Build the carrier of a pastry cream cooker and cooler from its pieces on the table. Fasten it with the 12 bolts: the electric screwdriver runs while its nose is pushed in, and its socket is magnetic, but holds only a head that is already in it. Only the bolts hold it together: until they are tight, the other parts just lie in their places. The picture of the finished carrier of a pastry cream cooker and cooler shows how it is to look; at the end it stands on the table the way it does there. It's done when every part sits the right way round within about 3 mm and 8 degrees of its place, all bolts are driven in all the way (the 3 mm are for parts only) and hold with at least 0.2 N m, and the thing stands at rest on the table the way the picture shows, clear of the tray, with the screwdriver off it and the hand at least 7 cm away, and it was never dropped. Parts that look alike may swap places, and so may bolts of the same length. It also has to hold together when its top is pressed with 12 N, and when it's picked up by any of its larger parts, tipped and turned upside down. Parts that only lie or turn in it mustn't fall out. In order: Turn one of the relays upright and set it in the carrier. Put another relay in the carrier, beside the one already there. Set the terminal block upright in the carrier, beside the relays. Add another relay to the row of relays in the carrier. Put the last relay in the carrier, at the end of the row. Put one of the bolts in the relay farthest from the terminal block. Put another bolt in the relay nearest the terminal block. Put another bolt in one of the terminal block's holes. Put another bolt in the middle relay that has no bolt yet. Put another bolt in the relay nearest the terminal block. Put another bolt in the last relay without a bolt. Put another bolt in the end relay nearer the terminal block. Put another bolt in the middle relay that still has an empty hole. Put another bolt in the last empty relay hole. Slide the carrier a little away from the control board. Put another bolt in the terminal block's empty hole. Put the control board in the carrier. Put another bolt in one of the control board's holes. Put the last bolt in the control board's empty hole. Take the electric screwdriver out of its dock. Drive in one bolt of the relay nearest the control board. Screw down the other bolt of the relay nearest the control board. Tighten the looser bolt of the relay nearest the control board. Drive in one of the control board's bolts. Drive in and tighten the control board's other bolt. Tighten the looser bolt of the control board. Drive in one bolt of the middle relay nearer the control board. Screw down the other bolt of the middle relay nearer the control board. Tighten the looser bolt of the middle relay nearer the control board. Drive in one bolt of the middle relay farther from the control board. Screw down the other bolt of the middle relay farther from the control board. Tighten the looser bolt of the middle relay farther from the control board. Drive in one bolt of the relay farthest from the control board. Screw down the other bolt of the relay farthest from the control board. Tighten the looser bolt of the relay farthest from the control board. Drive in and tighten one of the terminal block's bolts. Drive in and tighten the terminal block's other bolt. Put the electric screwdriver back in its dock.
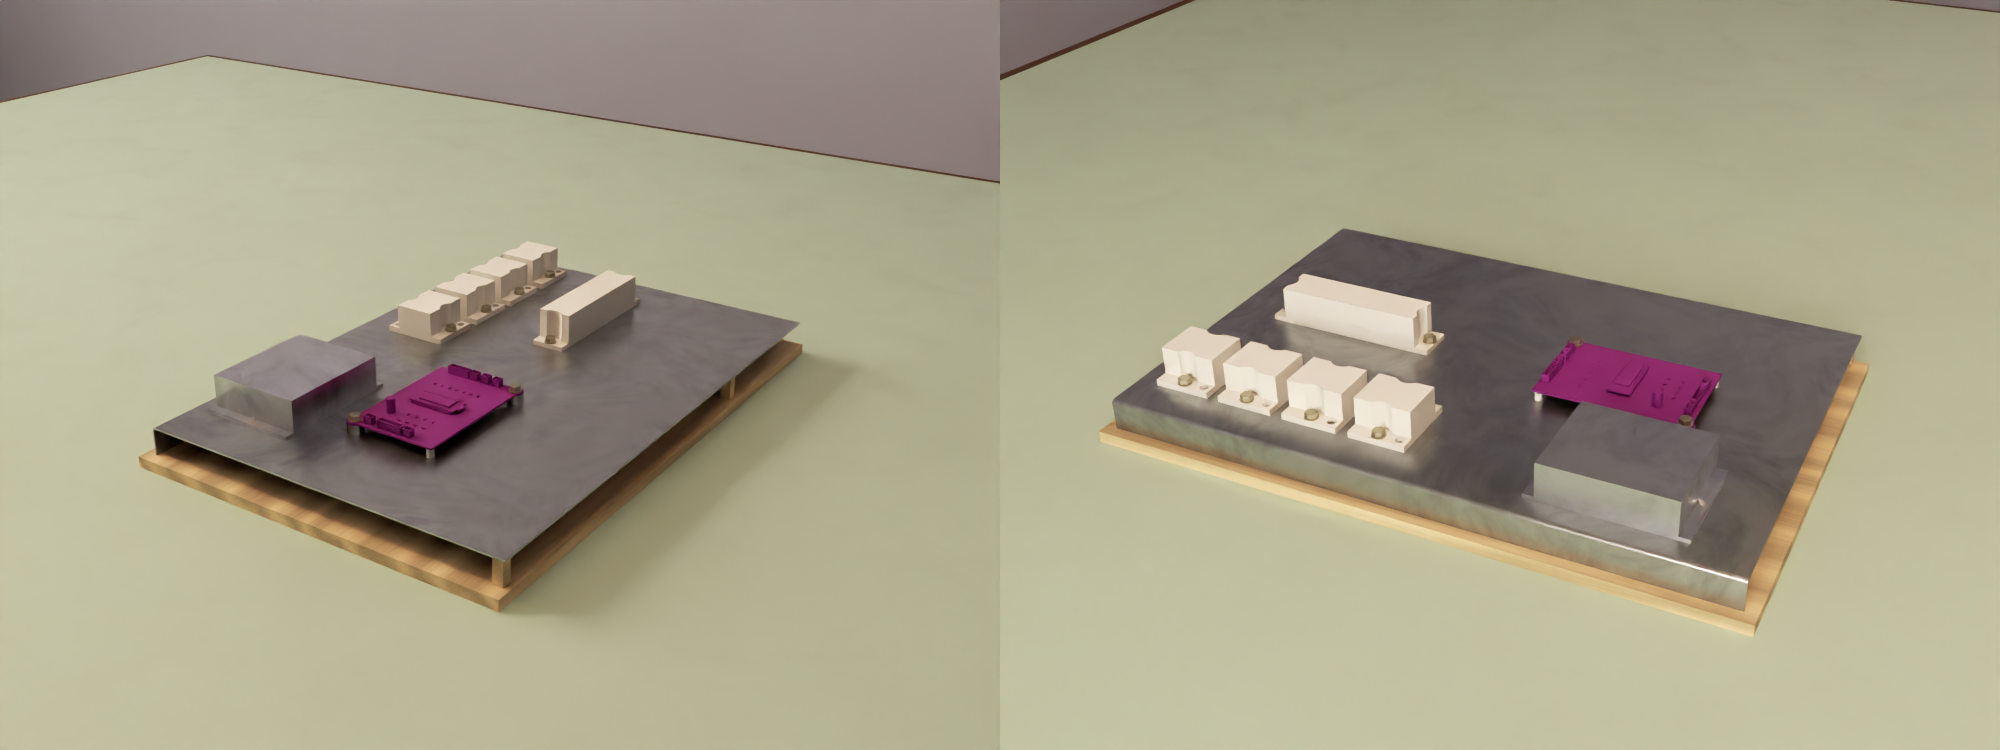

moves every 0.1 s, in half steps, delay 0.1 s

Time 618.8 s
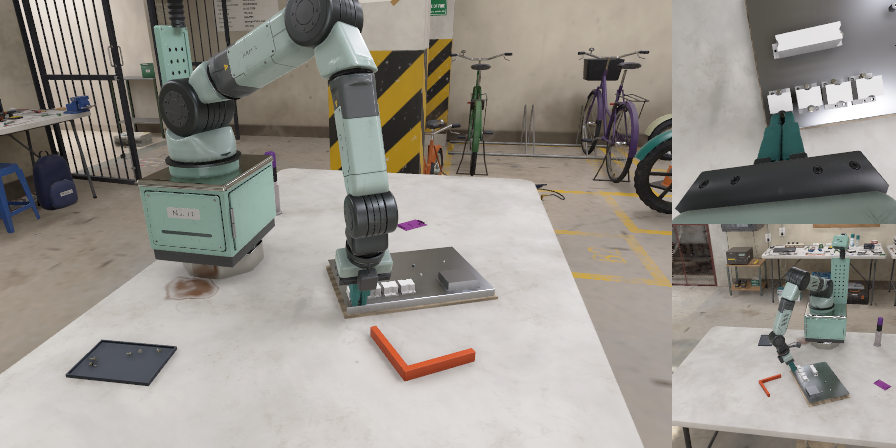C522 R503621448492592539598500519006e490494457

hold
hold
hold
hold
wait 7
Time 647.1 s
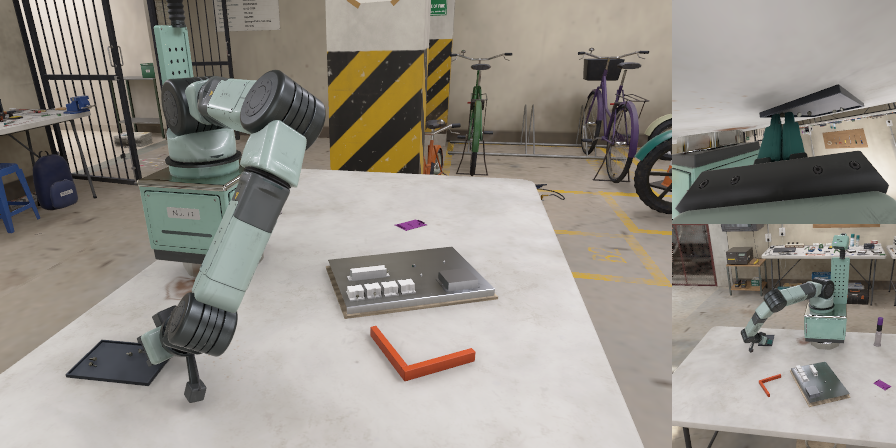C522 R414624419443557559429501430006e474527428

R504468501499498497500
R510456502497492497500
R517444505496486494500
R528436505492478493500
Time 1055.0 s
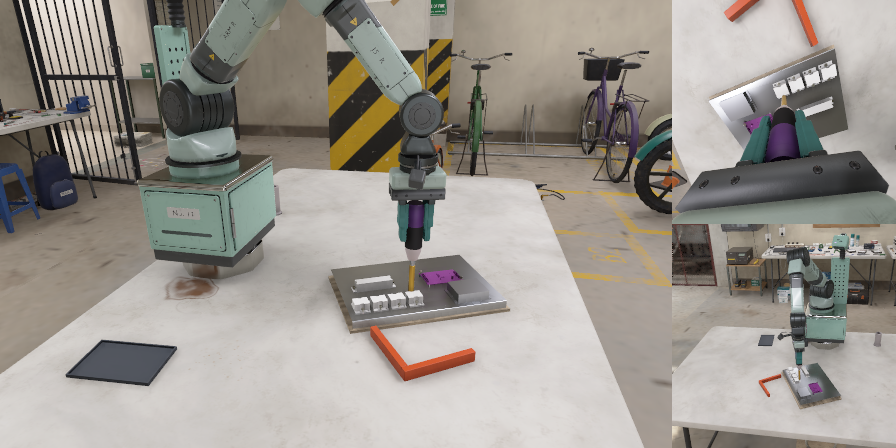C522 R530590451499600500400499499033e475472460

R500502500
R500502500
R500502500
R500502500
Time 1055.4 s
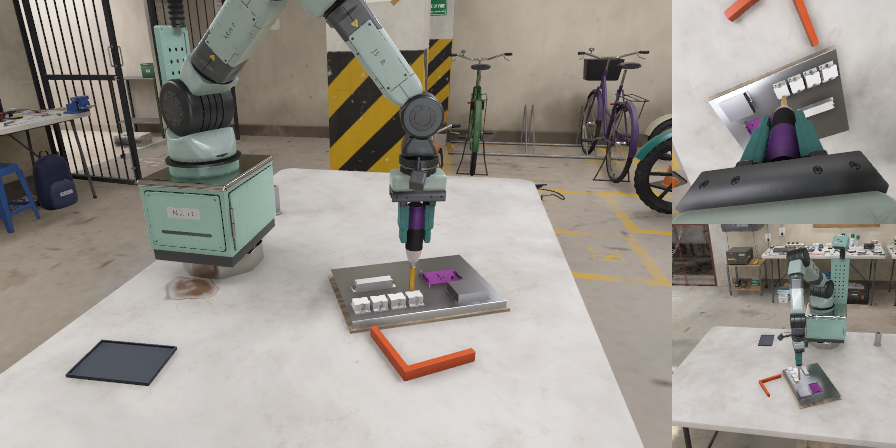C522 R530591451499600500400499499033e475472460

hold
R499502497
hold
hold
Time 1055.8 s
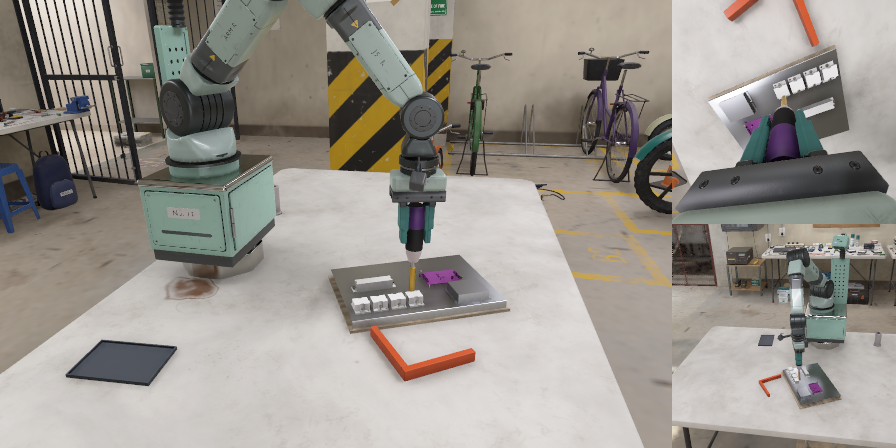C522 R530591451499600500400499499033e475472459

R498502499498500499500
hold
Re495504490
hold
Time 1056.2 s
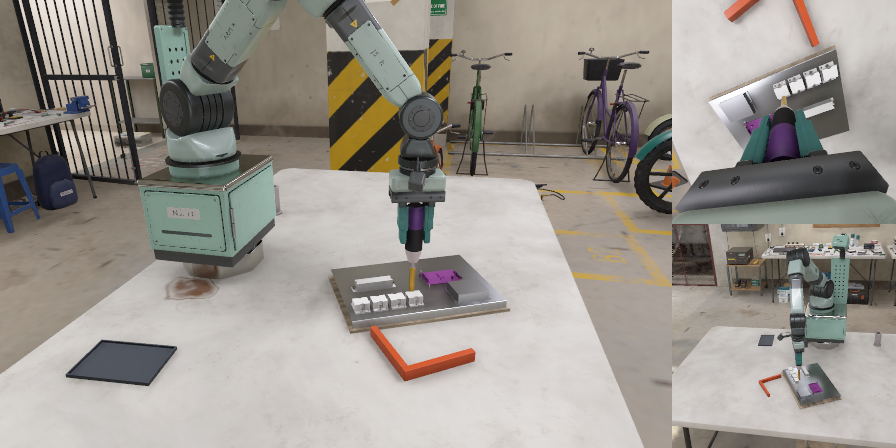C522 R530591451500600500400500499033e475472459

hold
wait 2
R501498498
R499498497
R500498496
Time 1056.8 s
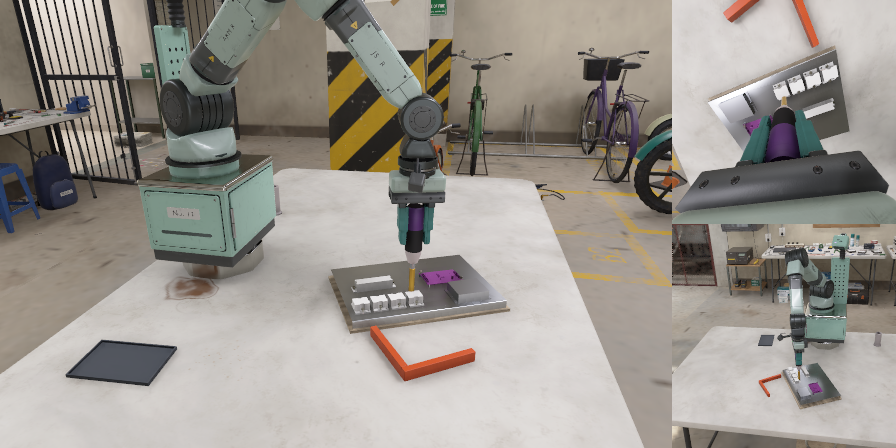C522 R530591451499600500400499499033e475473458

R498498495
hold
hold
hold
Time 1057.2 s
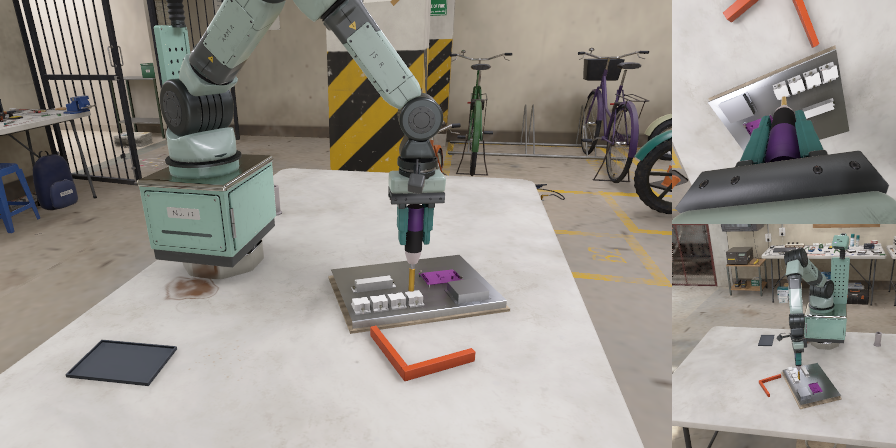C522 R530591450500600501400500499033e474473457

hold
R501498498
R500498500
R501498503
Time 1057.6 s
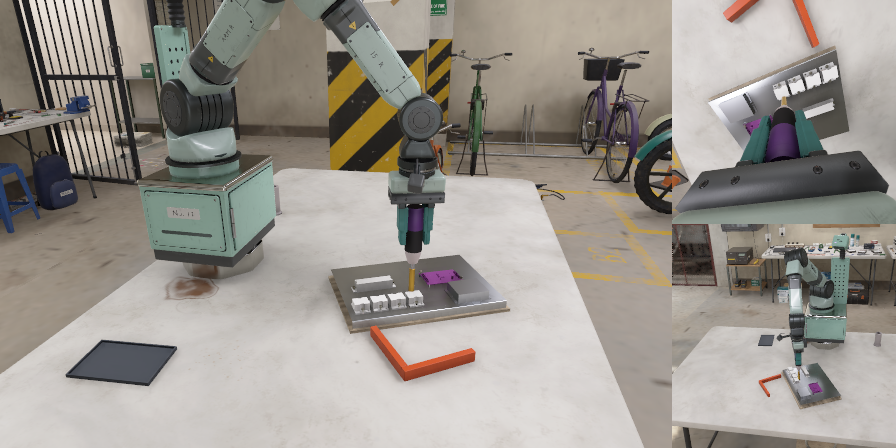C522 R530591450500600501400500499033e474473457

R501498503
hold
hold
hold
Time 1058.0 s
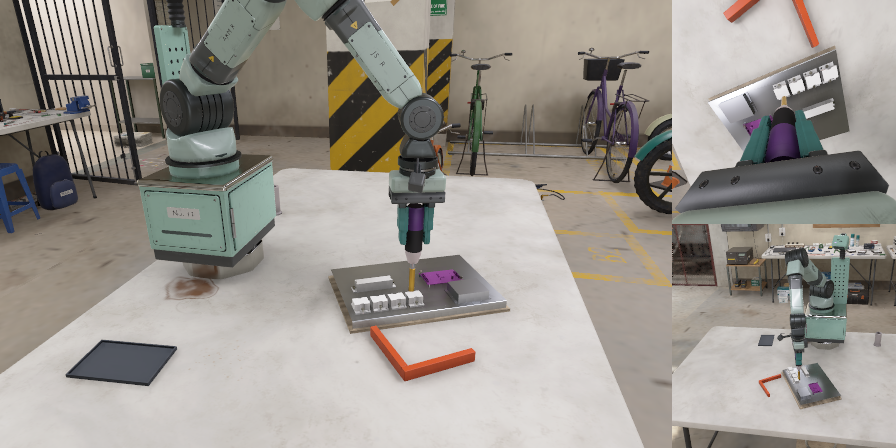C522 R530591451499600500400499499033e475473458

hold
hold
hold
hold
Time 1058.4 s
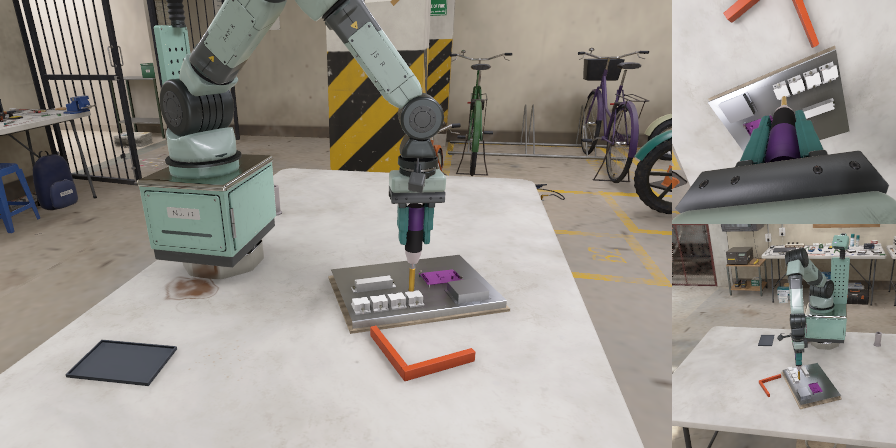C522 R530591451499600500400499499033e475473458

hold
hold
hold
hold
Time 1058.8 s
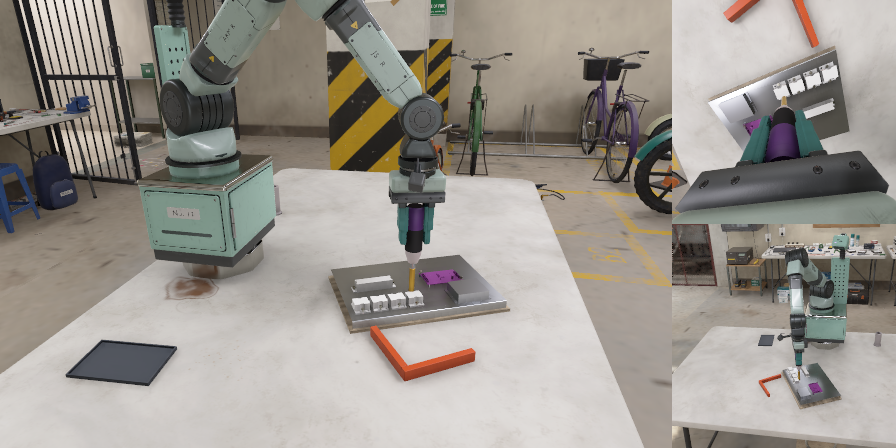C522 R530591451499600500400499499033e475473458

hold
hold
hold
hold
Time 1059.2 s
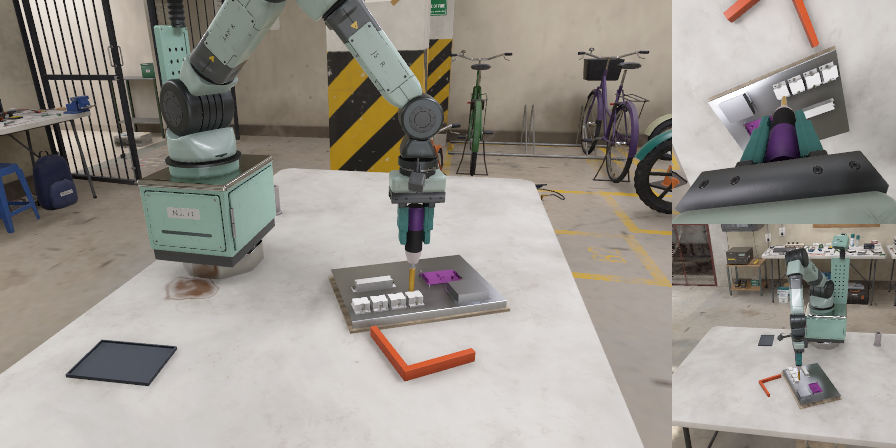C522 R530591451499600500400499499033e475473458

hold
hold
R502498501
hold
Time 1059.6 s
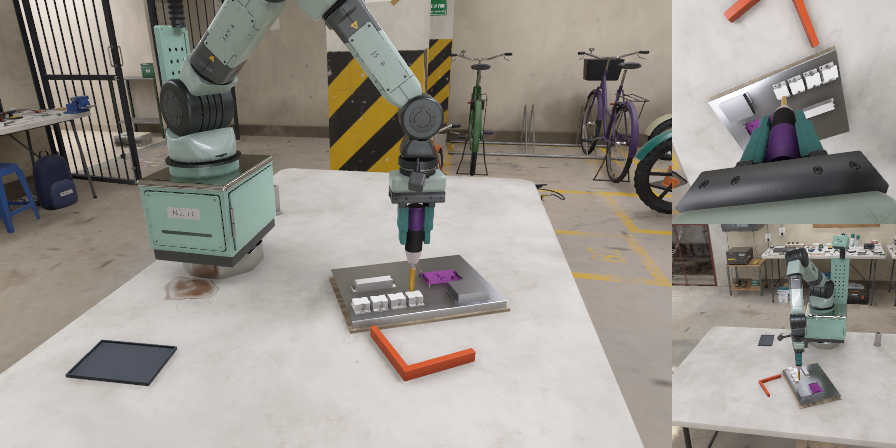C522 R530591451499600500400499499033e475473458

hold
hold
hold
hold
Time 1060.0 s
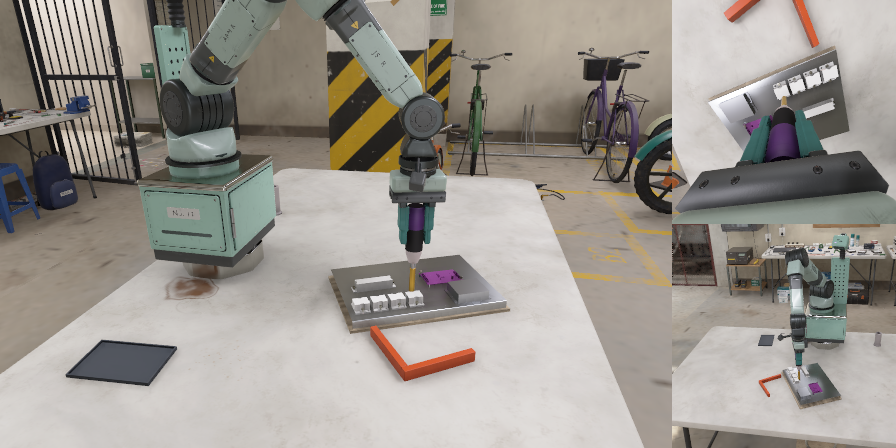C522 R530591451499600500400499499033e475473458

hold
hold
hold
hold
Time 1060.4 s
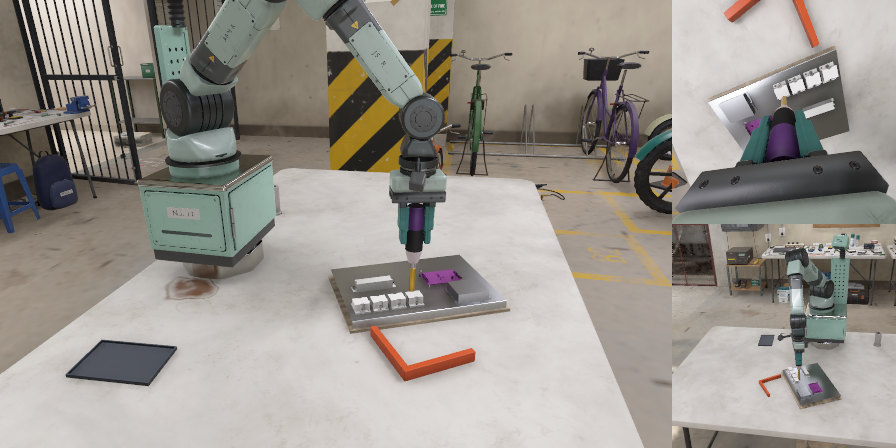C522 R530591451499600500400499499033e475473458

hold
R500500500501500498500
hold
hold
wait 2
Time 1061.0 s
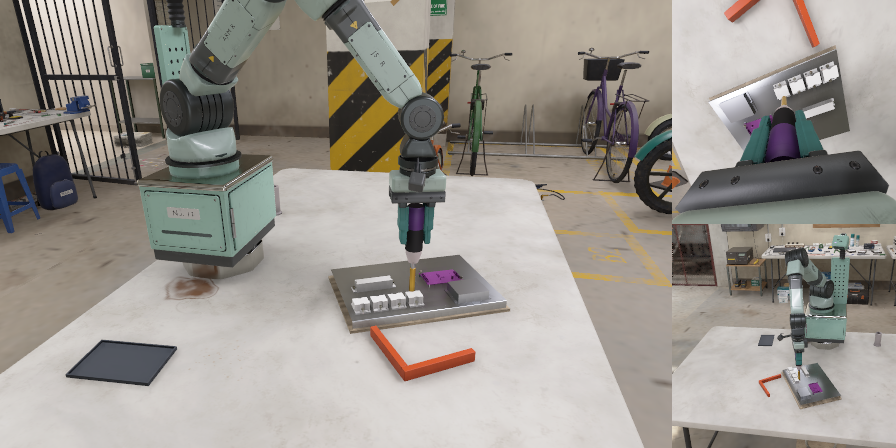C522 R530591451500600500400500499033e475473458

hold
R500502500
R500504500
R500506500
